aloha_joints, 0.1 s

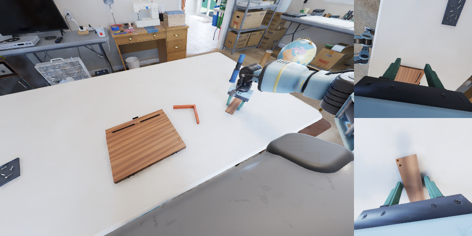R joints 113 65 -101 71 -87 73 -112, 531 -542 773, 0 0 -100, 89 46 0, 58. L joints 116 69 -62 131 94 -104 -17, 410 309 1006, 21 0 -98, 96 21 20, 62. Torso joints 366. Base. Head -23 50. Camera 199 -31 1263, 59 -26 -77, -40 -92 0
[2.029, 1.211, -1.087, 2.284, 1.649, -1.808, -0.299, 0.56, 1.969, 1.138, -1.759, 1.245, -1.524, 1.272, -1.946, 0.53, 0.366, 0.000, 0.000, 0.000, -0.409, 0.874]

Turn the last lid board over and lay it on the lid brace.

[2.029, 1.211, -1.087, 2.284, 1.649, -1.808, -0.299, 0.56, 1.969, 1.138, -1.759, 1.244, -1.524, 1.271, -1.947, 0.16, 0.366, 0.000, 0.000, 0.000, -0.408, 0.874]
